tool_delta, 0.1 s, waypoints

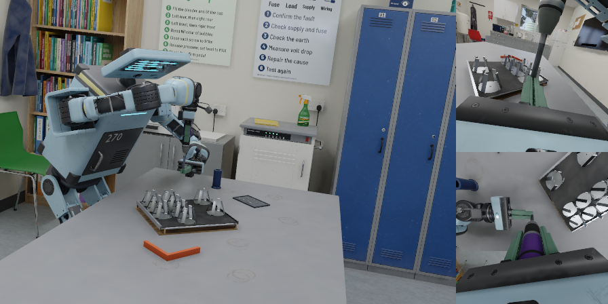R -136 378 2090, 0 100 0, 4 0 -100, 33. L -137 525 2099, -24 -1 -97, -97 0 24, 2. Base. Camera 649, 2 20 98, 99 -11 0

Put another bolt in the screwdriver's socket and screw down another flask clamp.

R500501499500501497467 L500500500500500501498
